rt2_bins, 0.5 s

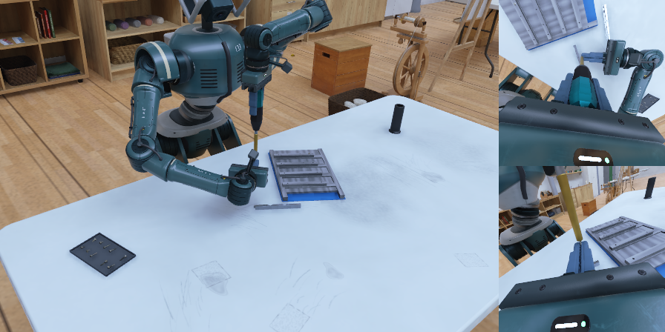R 392 -72 854, -64 76 -13, 77 64 1, 1. L 383 -66 1035, 1 0 -100, 46 -89 0, 34. Base. Camera 1356 -873 1575, -67 54 -50, 62 79 3

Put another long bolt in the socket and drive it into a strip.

0 128 128 128 128 128 128 255 127 128 129 128 129 54 254 128 128 128
